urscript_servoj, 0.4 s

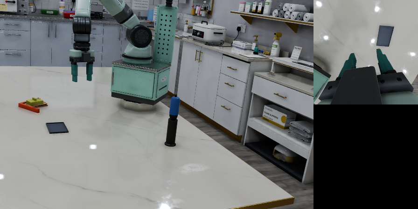R joints 51 42 54 115 -44 43 -32, 431 -94 216, 4 7 -100, 87 -50 0, 58. Camera 1778 732 598, -90 -32 -29, -36 93 10
servoj([0.8988, 0.7312, 0.9431, 2.0159, -0.7661, 0.7587, -0.5594])
rq_move(98)

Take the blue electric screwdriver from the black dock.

servoj([0.6721, 0.7047, 0.9494, 1.9772, -0.7319, 0.8035, -0.3683])
rq_move(96)
